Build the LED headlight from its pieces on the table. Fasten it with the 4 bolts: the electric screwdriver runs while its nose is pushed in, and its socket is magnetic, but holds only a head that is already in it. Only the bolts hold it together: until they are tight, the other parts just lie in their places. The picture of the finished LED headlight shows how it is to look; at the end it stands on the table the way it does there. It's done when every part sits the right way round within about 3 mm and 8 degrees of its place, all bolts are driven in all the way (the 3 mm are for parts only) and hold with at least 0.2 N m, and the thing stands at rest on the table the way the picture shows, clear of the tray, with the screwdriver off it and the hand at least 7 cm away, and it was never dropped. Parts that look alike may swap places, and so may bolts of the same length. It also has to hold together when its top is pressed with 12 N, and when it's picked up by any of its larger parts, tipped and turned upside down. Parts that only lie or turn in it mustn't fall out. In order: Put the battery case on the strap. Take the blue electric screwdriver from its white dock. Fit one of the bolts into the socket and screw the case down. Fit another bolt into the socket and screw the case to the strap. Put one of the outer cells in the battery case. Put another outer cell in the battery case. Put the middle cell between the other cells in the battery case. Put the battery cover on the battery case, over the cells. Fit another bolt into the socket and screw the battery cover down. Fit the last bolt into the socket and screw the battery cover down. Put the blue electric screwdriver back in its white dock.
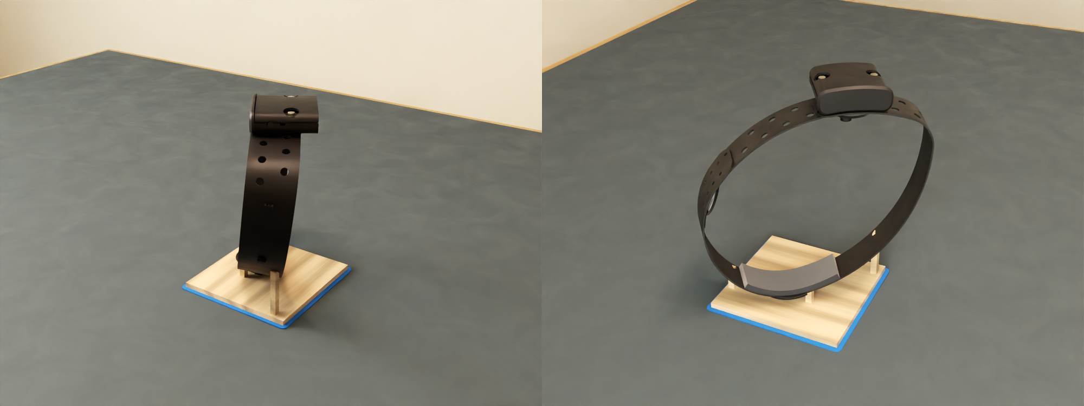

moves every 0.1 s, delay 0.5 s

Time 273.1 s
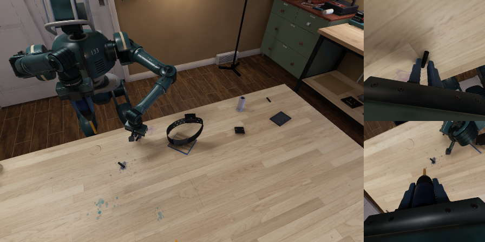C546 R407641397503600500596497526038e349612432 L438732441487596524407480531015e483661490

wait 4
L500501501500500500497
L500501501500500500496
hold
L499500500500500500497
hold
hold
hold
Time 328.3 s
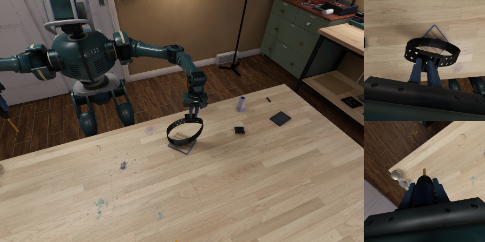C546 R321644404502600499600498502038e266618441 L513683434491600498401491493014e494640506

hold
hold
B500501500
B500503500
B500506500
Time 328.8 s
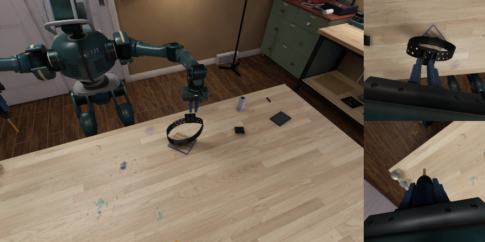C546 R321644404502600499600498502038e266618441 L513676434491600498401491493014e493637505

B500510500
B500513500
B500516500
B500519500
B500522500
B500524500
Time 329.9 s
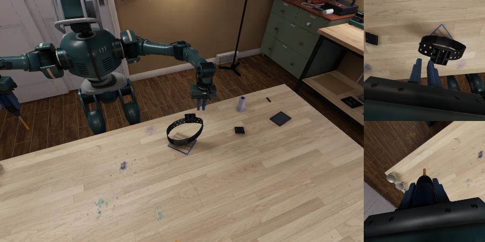C546 R333644408502600499600498502038e278618445 L525676439491600498401491493014e505637509

B500537499
B500538500
B500539500
B501540500
B501540499
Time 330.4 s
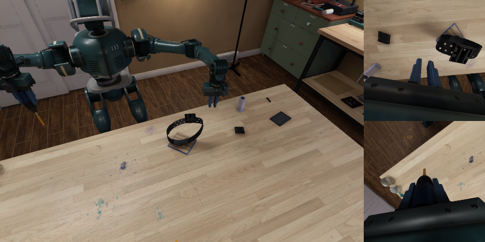C546 R348644414502600499600498502038e293618452 L540676444491600498401491493014e520637515

B500540499
B500540500
B500541500
B500540500
B500539499
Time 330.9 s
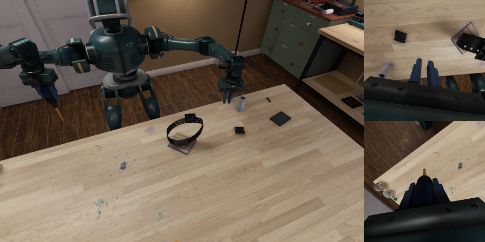C546 R368644422502600499600498502038e312618459 L560676451491600498401491494014e540637522

B500538500
B500537500
B500536500
B500534499
B500532499
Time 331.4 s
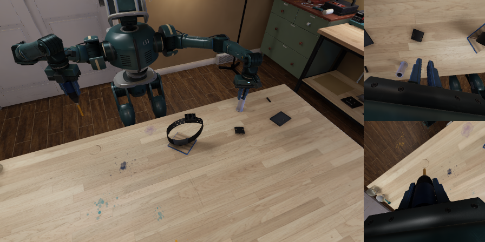C546 R387644430502600499600498501038e332618467 L579676459491600498401491494014e559637530

B500529500
B500527500
B500525500
B500523500
B500520500
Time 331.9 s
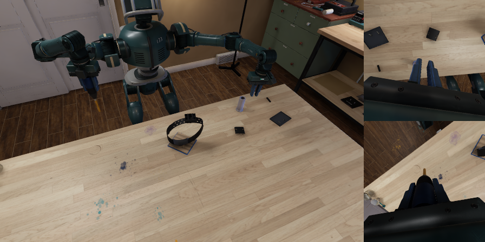C546 R404644436502600499600498501038e349618474 L597676465491600498401491494014e577637536

B500516500
B500513500
B500510500
B500507500
B500504500
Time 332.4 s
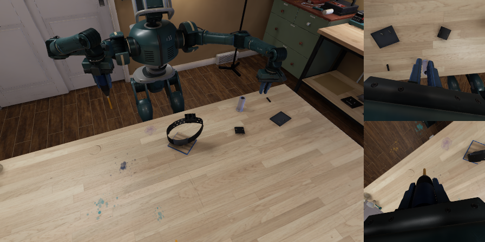C546 R416644441502600499600498501038e361618478 L609676470491600498401491494014e589637541

hold
hold
hold
hold
hold
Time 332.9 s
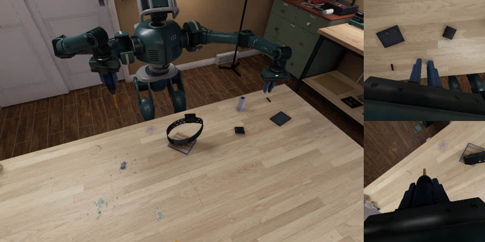C546 R421644443502600499600498501038e366618480 L613676472491600498401491494014e593637543

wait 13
L503504505500500500496
L508512515500499500500
L515520526500497500496
L519524532500497499497
L521525535500497499500
L520527535500497499497
L519528535500496500500
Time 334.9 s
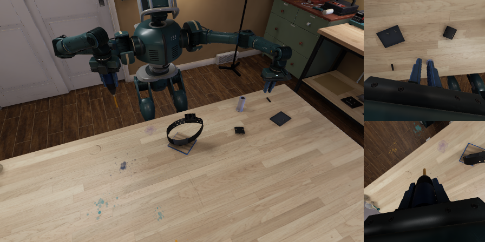C546 R421644443502600499600498501038e366618480 L614677473491600498401491494010e594638546

L519528536501496500500
L519528537501497500500
L519528537500497499500
L519528536500497499500
L521527536500496499500
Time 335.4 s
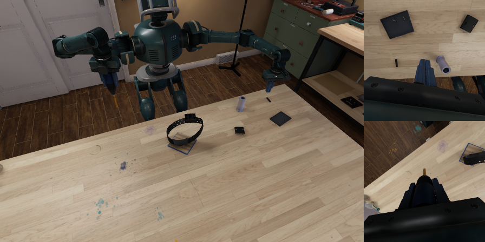C546 R421644443502600499600498501038e366618480 L624690490493600498401493488000e599644563

L520527536500497500500
L519527536500497500500
L517527534500497499500
L516527531500497499500
L513527524500497499500
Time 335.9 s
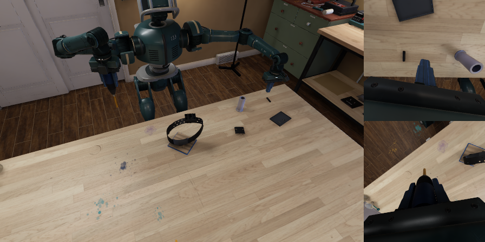C546 R421644443502600499600498501038e366618480 L634705509494600498402494482000e600648578

L509527515
L504522506
L501512501
hold
hold
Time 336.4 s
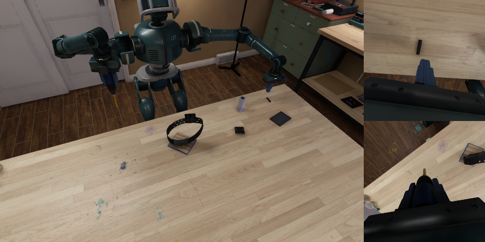C546 R421644443502600499600498501038e366618480 L643719527495600498403495476000e599650586

hold
hold
hold
hold
hold
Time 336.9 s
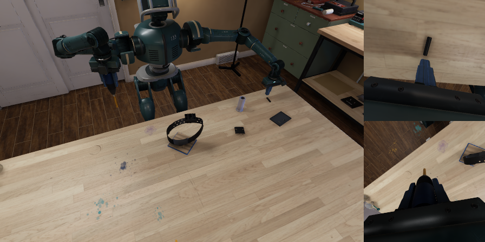C546 R421644443502600499600498501038e366618480 L645727529496600498403495475000e599651585

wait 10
L502502494
L506504487
L508505482
L507506482
L504504488
L502502496
hold
hold
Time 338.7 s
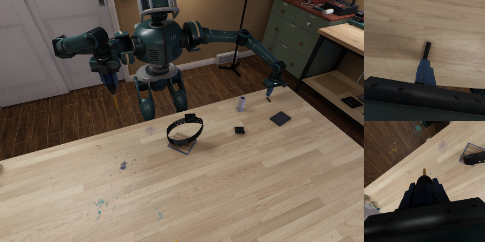C546 R421644443502600499600498501038e366618480 L647728525495600498403495475000e600653579

hold
L500501500
L501502499
L501504499
L501504499
hold
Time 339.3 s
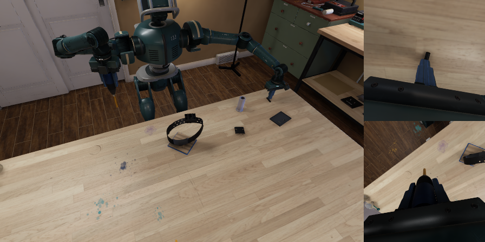C546 R421644443502600499600498501038e366618480 L648729522496600498403495475000e600654575

L500501500
hold
hold
hold
hold
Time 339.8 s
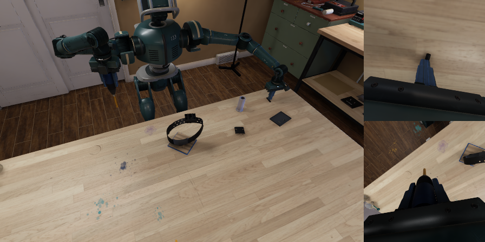C546 R421644443502600499600498501038e366618480 L648731521496600498403495475000e600655574

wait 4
L500501500
hold
L500502500
L500502500
L498503499
L496503499
L494502498
L494502498
L494502498
L494502498
L496502499
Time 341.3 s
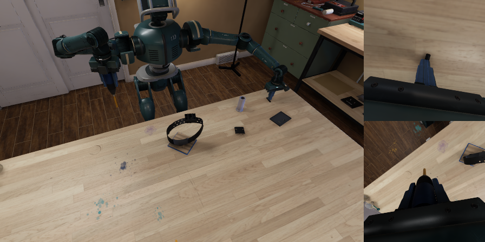C546 R421644443502600499600498501038e366618480 L648731521496600498403495475000e600655575

hold
hold
hold
Le499505500
hold
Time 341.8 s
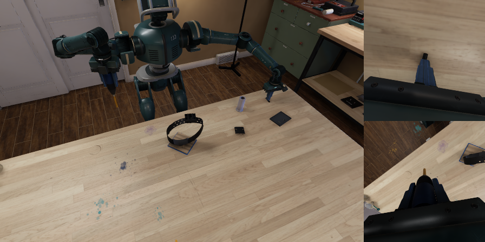C546 R421644443502600499600498501038e366618480 L645731520496600498403495475000e600654576

L500501500
hold
hold
L500500500
L500499500500500500515
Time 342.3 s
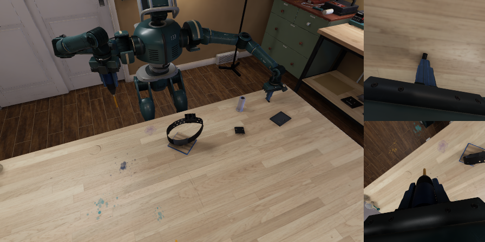C546 R421644443502600499600498501038e365617480 L645731520496600498403495475000e599655576

L501498500
L501496501
L501496501
L502497501
hold
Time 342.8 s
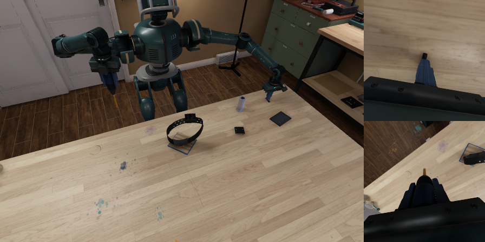C546 R421644443502600499600498501038e365617480 L645731520496600498403495475003e599655577

hold
hold
hold
hold
hold
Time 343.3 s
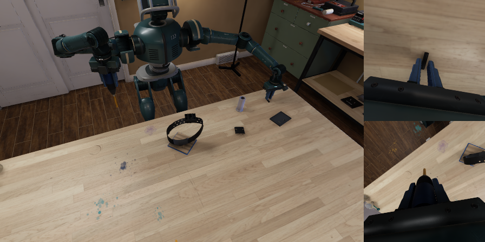C546 R421644443502600499600498501038e365617480 L645729521496600498403495475015e599655577

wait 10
L500500500499500499500
L500501503497500495500
L499502505494501490500
L498502507492501487500
L498501506493501489500
L499500503496501494500
L499500501498501498500
hold
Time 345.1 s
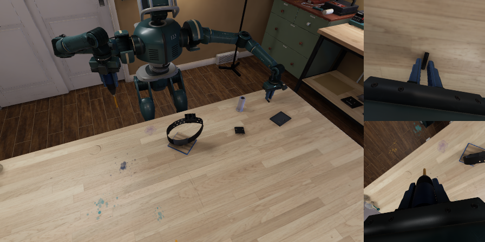C546 R421644443502600499600498501038e365617480 L645730522503600494403501476015e599653582

hold
hold
hold
hold
hold
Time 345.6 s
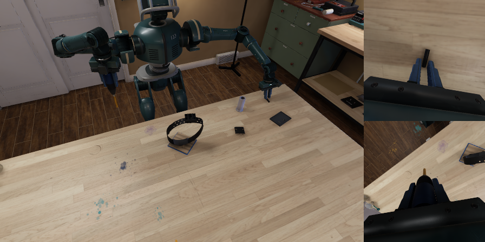C546 R421644443502600499600498501038e365617480 L644730523514598486403510477015e598650590

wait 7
L500501500
L500503500
L500505501
L500506501
L500505501
hold
hold
hold
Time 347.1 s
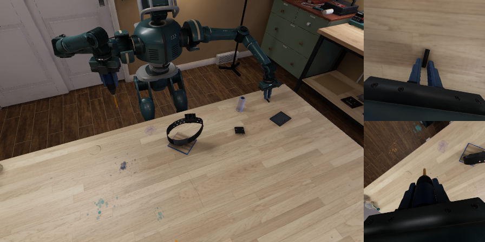C546 R421644443502600499600498501038e365617480 L644731523514598486403510477015e598651590

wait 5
L500500500500500500497
L500500500500500500496
hold
L500500500500500500497
hold
hold
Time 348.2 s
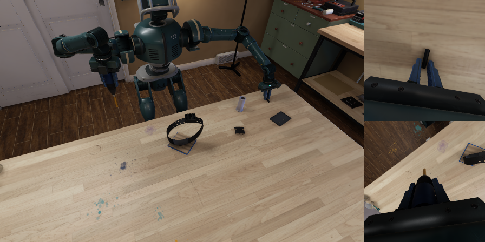C546 R421644443502600499600498501038e365617480 L644732523513598486403510477014e598651589

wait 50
L498493499
L496482499
L488474493
L478472485501500501500
L468474478501501501500
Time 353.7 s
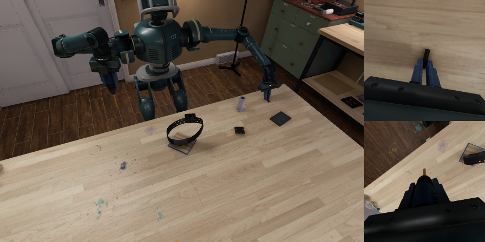C546 R421644443502600499600498501038e365617480 L644732523514598486403510477009e598651589

L463477476501501502500
L460478475501501502500
L459477474502502502500
L459477474
L459477473501501502500
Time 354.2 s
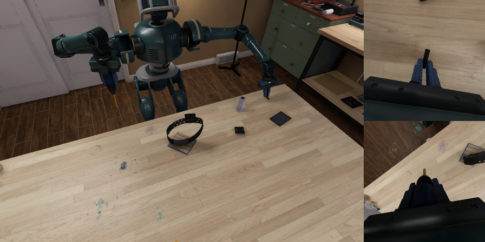C546 R421644443502600499600498501038e365617480 L638722519513598487403510477009e598649591

L459478473501501502500
L460477474501502502500
L460477475501502502500e502499472
L459476474501501502500
L458476474502501502500
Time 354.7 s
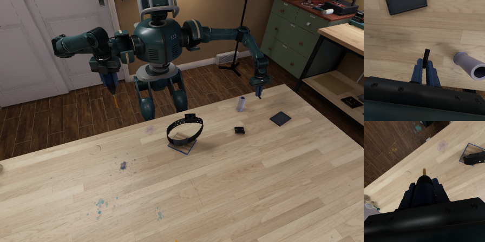C546 R421644443502600499600498501038e365617480 L616709505510599489402508480009e599650585

L458477475
L459478475501501502500
L459478474501502502500
L459477472501502502500
L458477473
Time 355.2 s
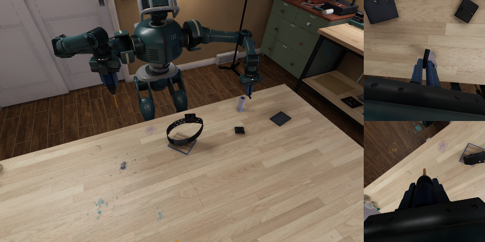C546 R421644443502600499600498501038e365618480 L595697492507599490402505482009e600650569

L458477474501501502500e485486459
Re500500500 L459477475501502502500e484475462
L459477475501502502500e481469464
L459477475501501501500e478474465
L458474473501501502500e474472465
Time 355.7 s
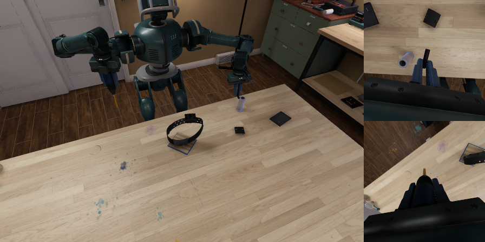C546 R421644443502600499600498501038e365618480 L573685478504600493401503485009e596648548

L459477474501501502500e471473467
L459479473501501502500e467473470
L458481473501502501500
L457490472501502501500
L455502472500502502500
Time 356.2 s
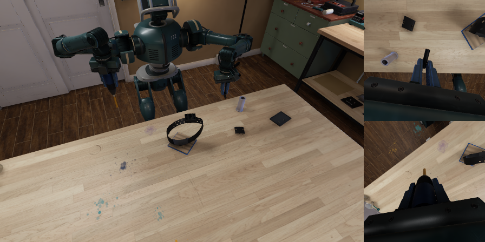C546 R421644443502600499600498501038e365617480 L551672464501600495401501487009e585634528

L457515474500501502500
L459522475501501502500
L466525480
L475526485500501501500
L487526490
